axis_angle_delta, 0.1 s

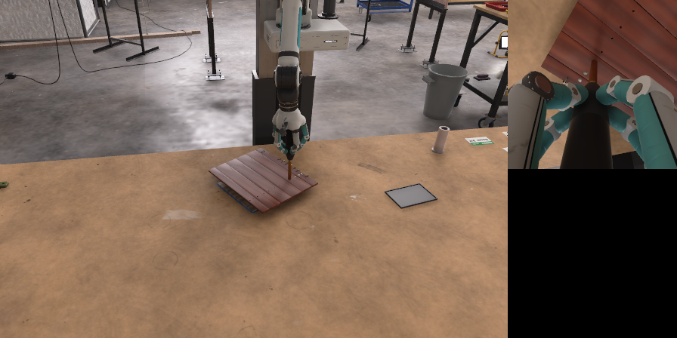R 619 -122 171, -1 8 -100, -97 -22 0, 27, tips 0 -21 144, 19 -6 144, 11 17 145, -14 18 144, -23 -7 144. Base. Camera 1743 -397 864, -82 11 -56, 14 99 0

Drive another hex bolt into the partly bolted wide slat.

position: -0.2 0.1 -0.7; rotation: -0.33 0.92 0.22 0.2; gripper: 1.2; thumb: -0.3 1.7 -1.0; index: -1.7 0.6 -1.0; middle: -1.6 -1.6 -1.3; ring: 1.6 -2.9 -2.3; little: 3.3 1.2 -2.6
base: 0.0 0.0 0.0
